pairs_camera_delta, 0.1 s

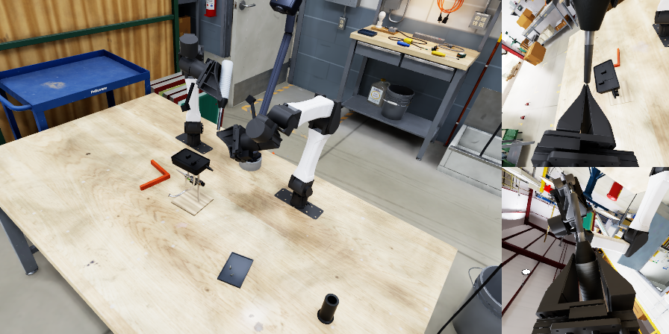R -93 -213 1090, 78 53 -34, 35 8 93, 36. L -96 -105 1078, -89 10 45, 46 27 85, 1. Camera 921, 9 -80 -60

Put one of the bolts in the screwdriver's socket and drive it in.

R: position x=+0 y=+0 z=+0 rotation rx=+0.0 ry=+0.0 rz=+0.1 grip=-10 | L: position x=+1 y=+0 z=+1 rotation rx=+7.0 ry=+0.8 rz=-3.6 grip=-1
